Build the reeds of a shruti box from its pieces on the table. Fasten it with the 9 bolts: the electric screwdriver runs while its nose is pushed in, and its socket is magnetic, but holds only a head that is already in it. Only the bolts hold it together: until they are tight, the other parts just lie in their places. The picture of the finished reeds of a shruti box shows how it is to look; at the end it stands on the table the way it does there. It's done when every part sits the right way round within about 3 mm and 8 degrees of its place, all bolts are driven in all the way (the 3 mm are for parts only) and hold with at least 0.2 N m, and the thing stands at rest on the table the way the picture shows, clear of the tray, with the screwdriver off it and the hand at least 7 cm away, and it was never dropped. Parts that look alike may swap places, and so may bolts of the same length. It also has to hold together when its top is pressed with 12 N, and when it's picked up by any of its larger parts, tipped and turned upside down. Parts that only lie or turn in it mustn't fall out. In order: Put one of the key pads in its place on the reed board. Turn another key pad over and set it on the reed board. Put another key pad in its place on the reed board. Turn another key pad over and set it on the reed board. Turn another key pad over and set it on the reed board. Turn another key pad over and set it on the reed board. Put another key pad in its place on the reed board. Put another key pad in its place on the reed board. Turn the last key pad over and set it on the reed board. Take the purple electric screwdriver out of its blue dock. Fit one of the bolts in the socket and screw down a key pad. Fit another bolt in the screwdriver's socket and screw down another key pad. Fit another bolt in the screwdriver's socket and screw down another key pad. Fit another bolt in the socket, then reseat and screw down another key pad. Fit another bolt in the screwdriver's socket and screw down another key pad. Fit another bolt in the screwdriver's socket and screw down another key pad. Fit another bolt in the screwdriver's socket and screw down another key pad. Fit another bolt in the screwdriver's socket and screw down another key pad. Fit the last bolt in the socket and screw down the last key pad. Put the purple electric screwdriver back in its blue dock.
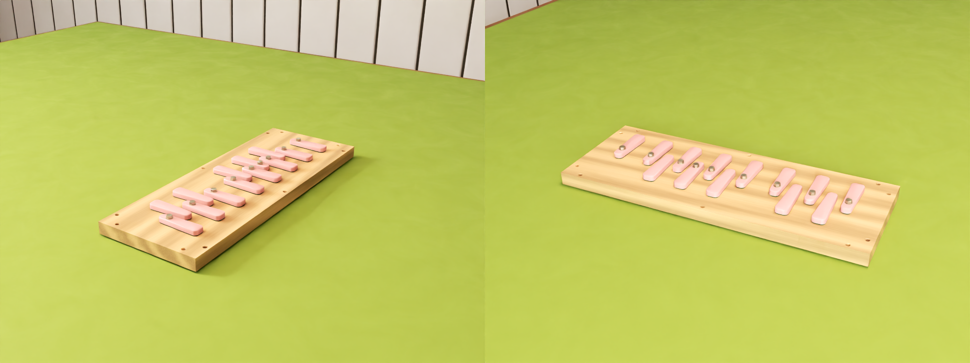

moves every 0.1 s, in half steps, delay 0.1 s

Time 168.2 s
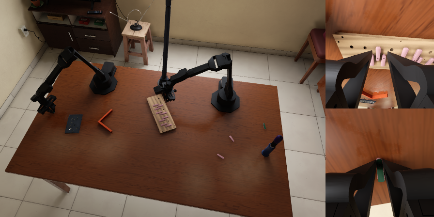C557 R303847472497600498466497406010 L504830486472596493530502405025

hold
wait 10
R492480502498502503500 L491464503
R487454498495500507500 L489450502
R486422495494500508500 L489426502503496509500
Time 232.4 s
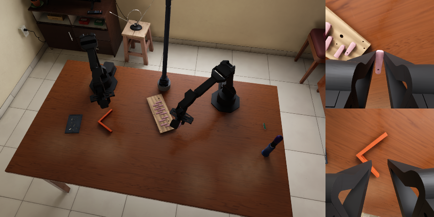C557 R408812462501600495593501537027 L525826439497600499580502440012

L392488615498542503500
L398488619497540505500
L406488627498540506500
L415488631498540506500
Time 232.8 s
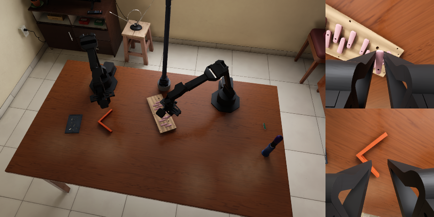C557 R408812462501600495593501537027 L509827458497600500564502424012

L423488634499540504500
L432486638499538504500
L439488642499538504500
L446490645499538504500
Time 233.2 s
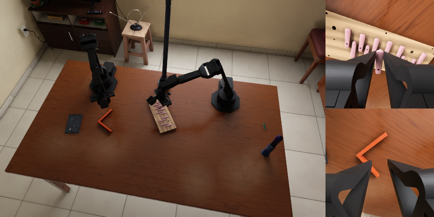C557 R408812462501600495593501537027 L498827479497600501547502412011

L454502634499534504500
L469522602499526504500
L482538565499518504500
L487538530
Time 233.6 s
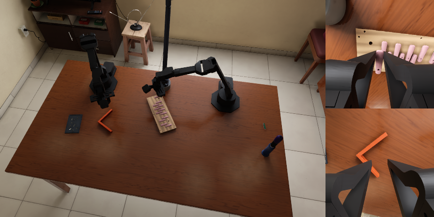C557 R408812462501600495593501537027 L493831499497600501531502405011

L493534510501504503500
L496522502
L498512503
hold
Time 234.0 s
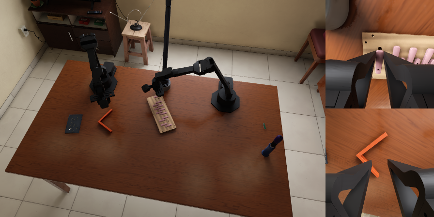C557 R408812462501600495593501537027 L492837501497600501529502404011

L496496502
hold
hold
hold
